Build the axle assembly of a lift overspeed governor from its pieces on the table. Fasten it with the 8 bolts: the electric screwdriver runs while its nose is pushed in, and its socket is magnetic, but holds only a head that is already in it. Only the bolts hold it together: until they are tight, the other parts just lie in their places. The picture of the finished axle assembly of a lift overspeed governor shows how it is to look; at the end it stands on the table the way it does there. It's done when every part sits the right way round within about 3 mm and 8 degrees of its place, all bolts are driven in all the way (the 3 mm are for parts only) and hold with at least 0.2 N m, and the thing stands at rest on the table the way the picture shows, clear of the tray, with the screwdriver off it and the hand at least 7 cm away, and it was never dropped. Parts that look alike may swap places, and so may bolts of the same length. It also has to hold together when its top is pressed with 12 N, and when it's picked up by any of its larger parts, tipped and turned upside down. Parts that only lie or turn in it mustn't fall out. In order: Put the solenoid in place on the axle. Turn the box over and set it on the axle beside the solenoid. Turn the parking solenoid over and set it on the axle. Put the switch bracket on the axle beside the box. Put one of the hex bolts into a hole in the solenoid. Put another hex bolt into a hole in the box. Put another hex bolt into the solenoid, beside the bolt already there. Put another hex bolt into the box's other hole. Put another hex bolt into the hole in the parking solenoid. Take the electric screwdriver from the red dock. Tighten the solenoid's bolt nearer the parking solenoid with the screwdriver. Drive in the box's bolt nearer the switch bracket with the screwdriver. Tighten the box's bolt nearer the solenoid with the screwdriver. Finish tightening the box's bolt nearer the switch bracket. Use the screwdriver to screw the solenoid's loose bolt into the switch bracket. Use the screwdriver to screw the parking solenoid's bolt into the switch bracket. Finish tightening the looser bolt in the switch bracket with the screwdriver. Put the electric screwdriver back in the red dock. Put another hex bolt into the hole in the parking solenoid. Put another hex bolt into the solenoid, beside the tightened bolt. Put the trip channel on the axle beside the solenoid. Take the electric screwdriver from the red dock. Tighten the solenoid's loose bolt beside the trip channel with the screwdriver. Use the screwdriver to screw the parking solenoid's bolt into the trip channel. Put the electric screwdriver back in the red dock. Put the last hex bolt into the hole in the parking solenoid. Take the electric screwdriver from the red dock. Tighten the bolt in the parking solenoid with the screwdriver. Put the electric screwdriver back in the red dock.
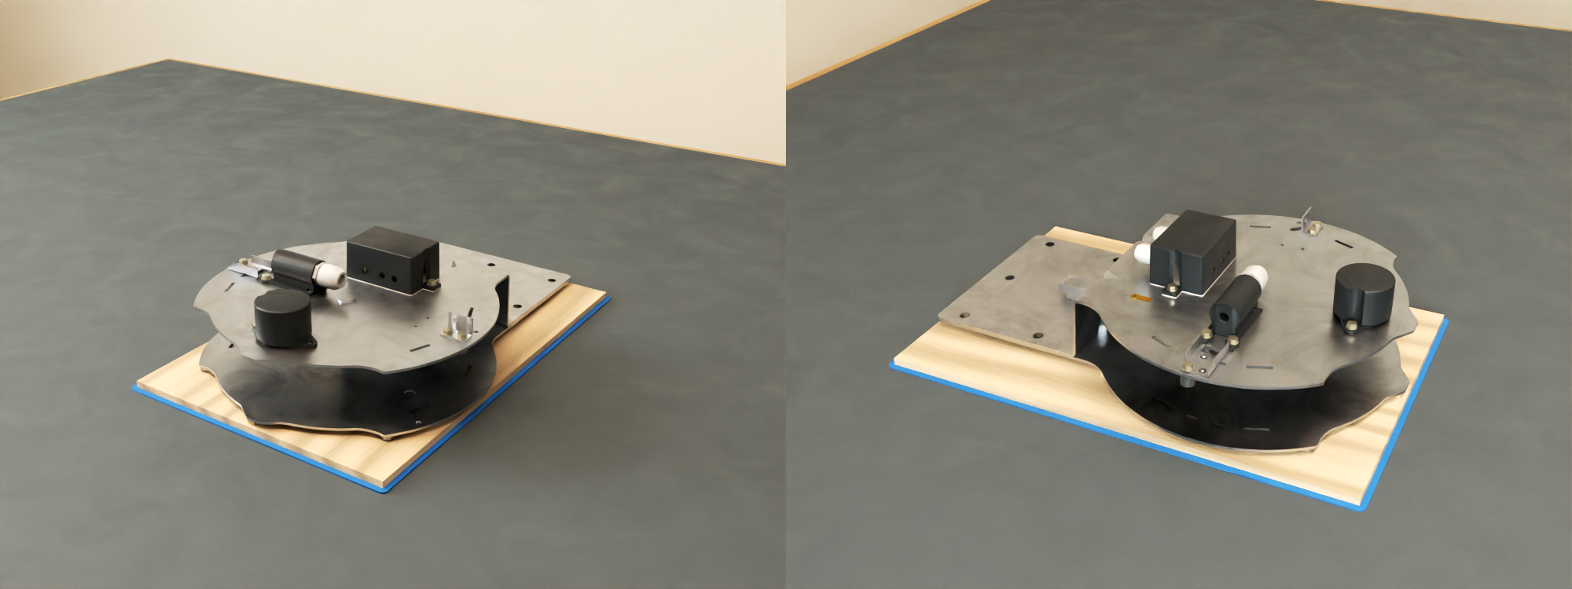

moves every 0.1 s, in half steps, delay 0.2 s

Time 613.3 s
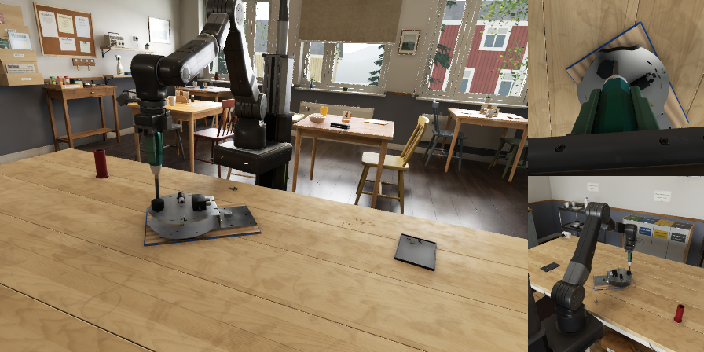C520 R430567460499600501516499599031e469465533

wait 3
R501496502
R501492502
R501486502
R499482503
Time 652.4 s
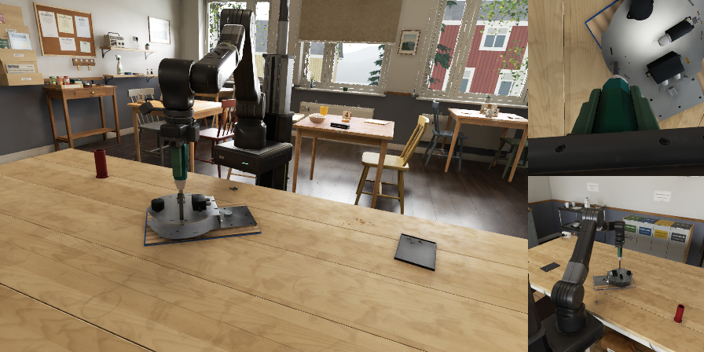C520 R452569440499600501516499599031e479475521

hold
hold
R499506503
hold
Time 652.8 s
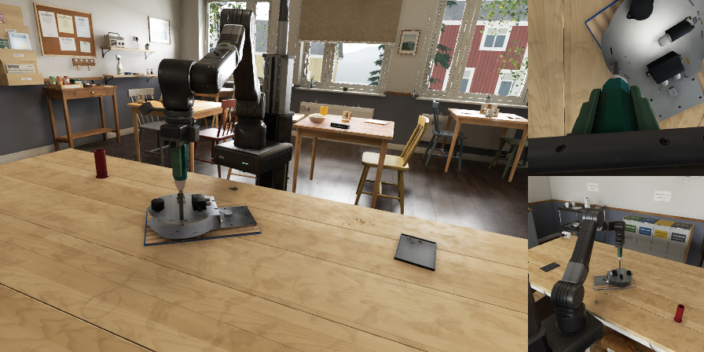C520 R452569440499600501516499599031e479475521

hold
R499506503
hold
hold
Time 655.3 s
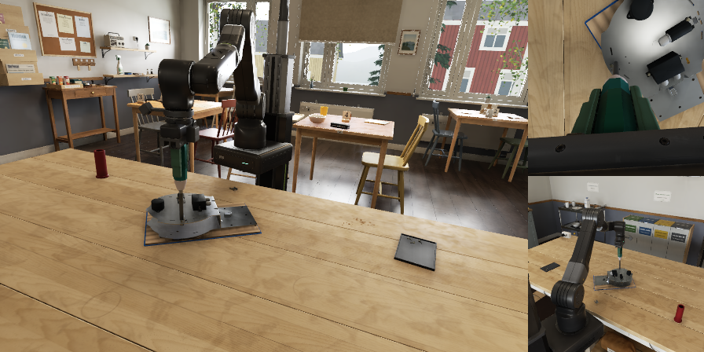C520 R452569440499600501516499599031e479475521

hold
hold
hold
hold
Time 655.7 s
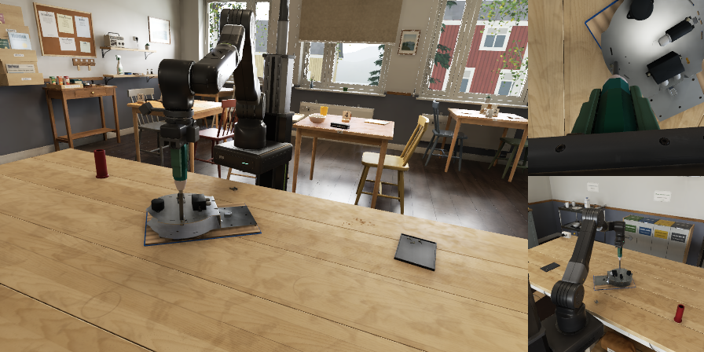C520 R452569440499600501516499599031e479475521

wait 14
R499502503
R499496503
R496490505
R491484512
R479474523
R464466538502504504500
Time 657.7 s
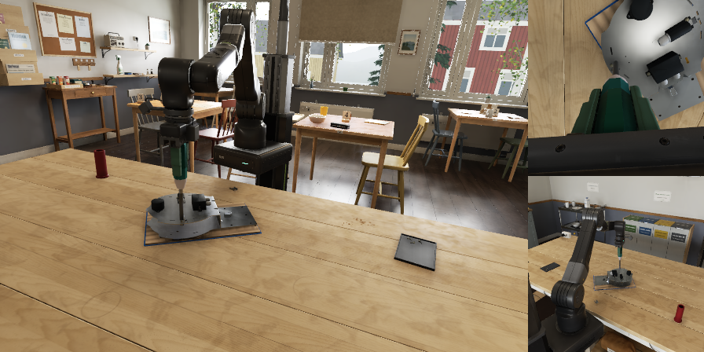C520 R452568440499600501516499599031e479474521

R454472548501510502500
R443474559500512500500
R433476569500512500500
R430476575500512500500
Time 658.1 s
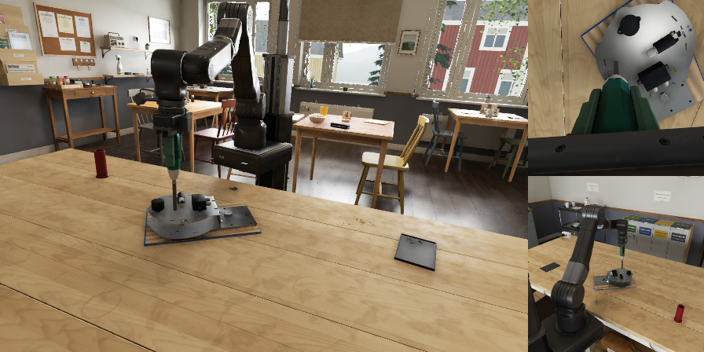C520 R445563446498600501519500598031e476469526

R429478578500512500500
R427478579500512500500
R426478577500512500500
R428480576500514500500
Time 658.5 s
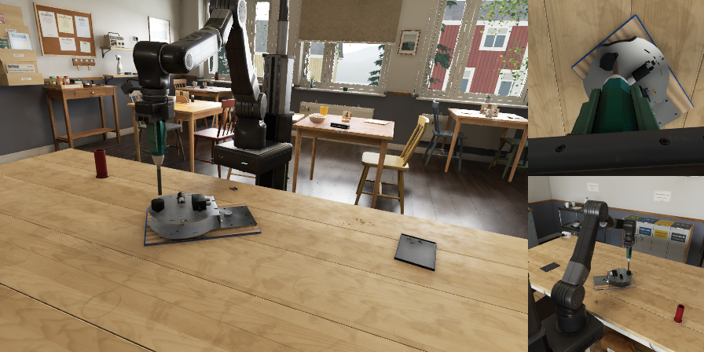C520 R430559462499600501528500596031e470462536

R429482578500514500500
R429484578500512500500
R427484579500512500500
R428484576503512501500
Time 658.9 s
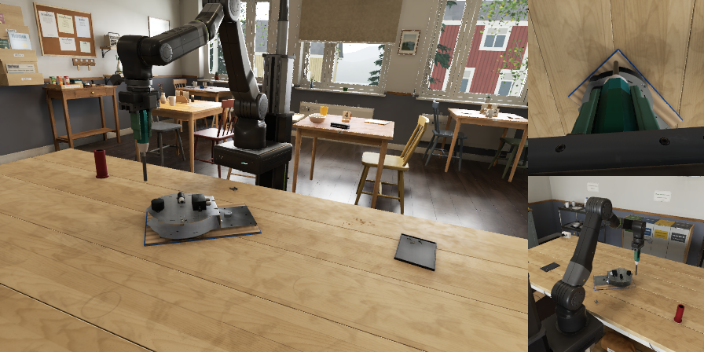C520 R414555478499600500537500593031e464457546

R429484574503512501500
R430486573500512500500
R430486575498514501500
R429486578500512500500
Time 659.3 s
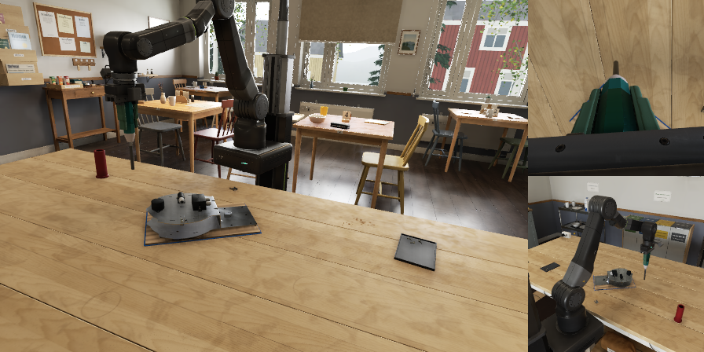C520 R398553494500600501545499589031e458454553

R429488578501512502500
R428490576501512502500
R429488578500514500500
R429490578500514500500
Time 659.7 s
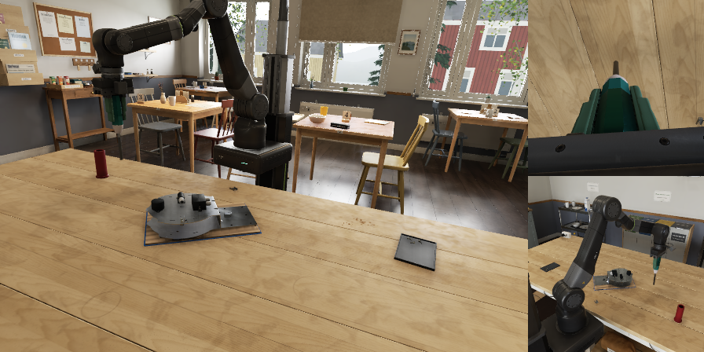C520 R383551511500600501554500584031e451453560

R431490577500512500500
R430490575501512502500
R430490575501512502500
R432494572500512500500
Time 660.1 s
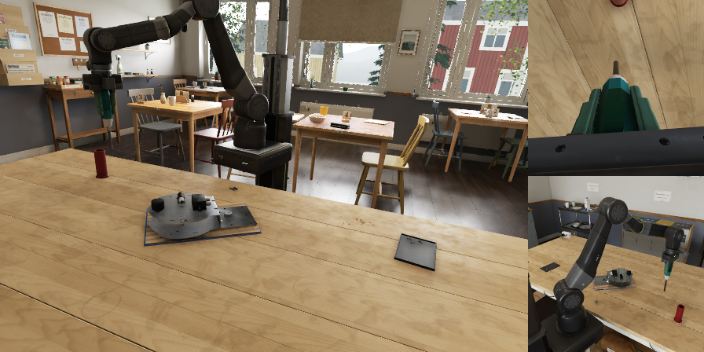C520 R367549527500600501562499579031e443454566

R440500565500512500500
R450504555501510502500
R463504541501506502500
R476504527500504500500
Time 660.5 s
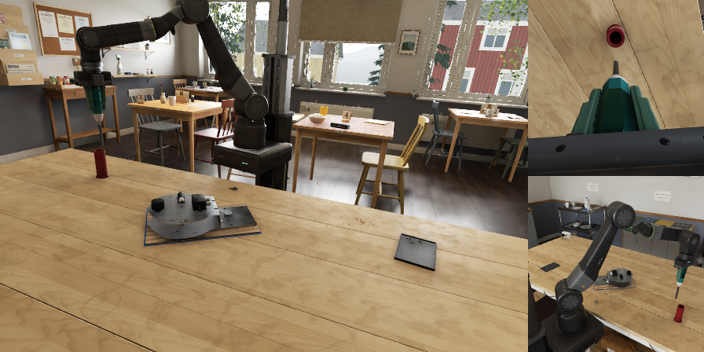C520 R352549543500600501569499573031e434458571

R490506515500502500500
R498502505
hold
R503496501
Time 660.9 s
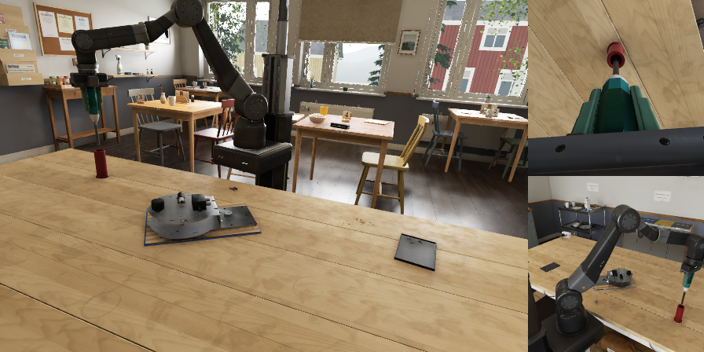C520 R346551549500600501571499570031e430460572

hold
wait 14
R503500501
R503506501
R504518500
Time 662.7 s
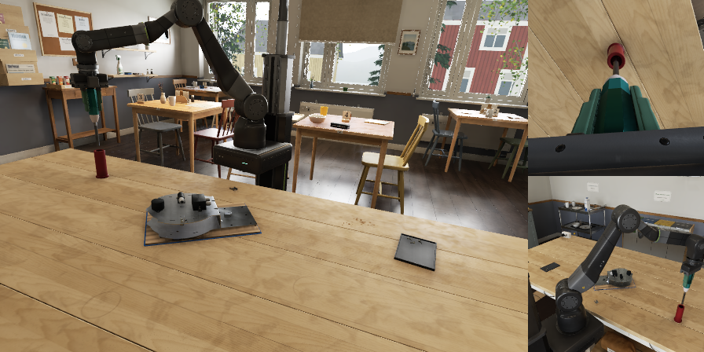C520 R346551549500600501571499570031e430460573

R504530500
R504544500
R504556500
R504562500
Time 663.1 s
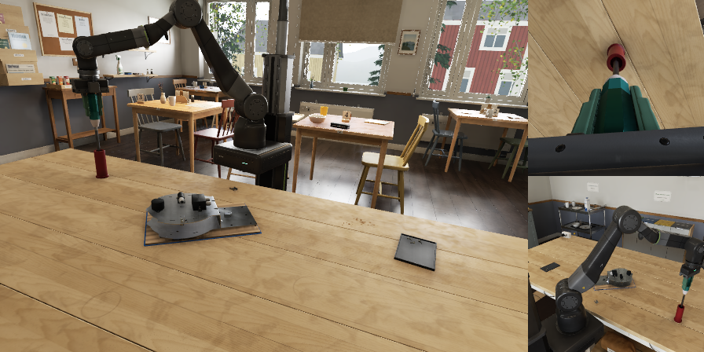C520 R346557549500600501571499570031e429461572

R503564501
R503560501
R504550503
R503534501
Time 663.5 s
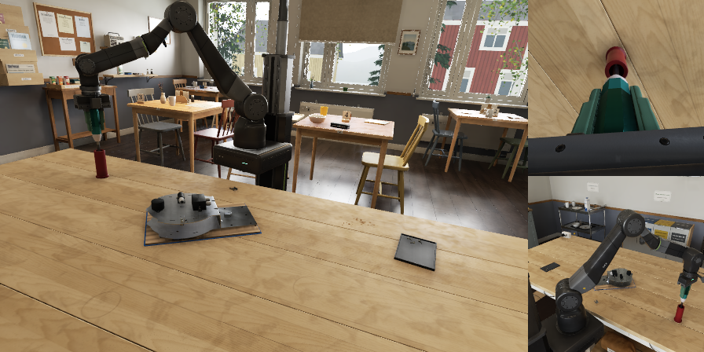C520 R346571549500600501571499570031e425465570

R503518501
R503506501
hold
R503496501
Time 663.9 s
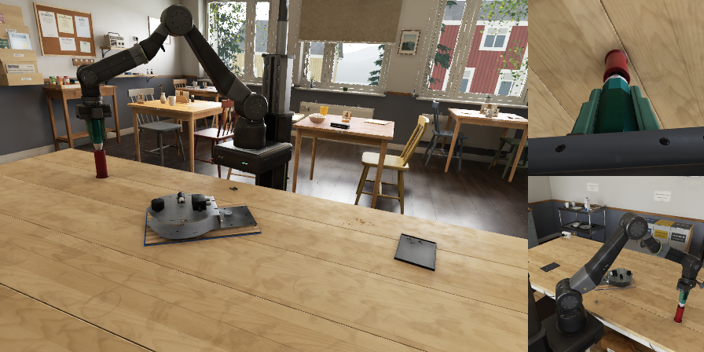C520 R346578549500600501571499570031e422469568

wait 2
R503498501
R503500501
R503504501
R503506501
R503508501
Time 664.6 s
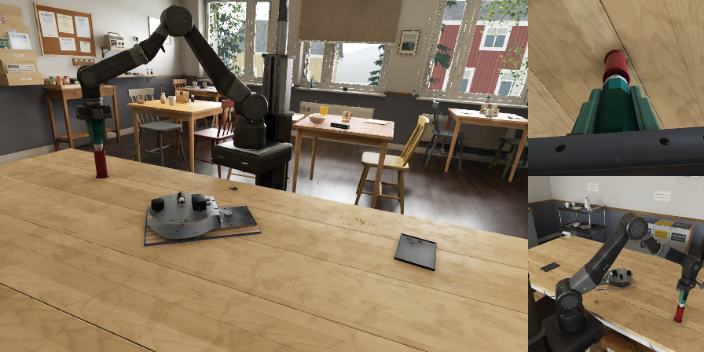C520 R346579549500600501571499570031e421469568

R502506499
R504504500
hold
hold
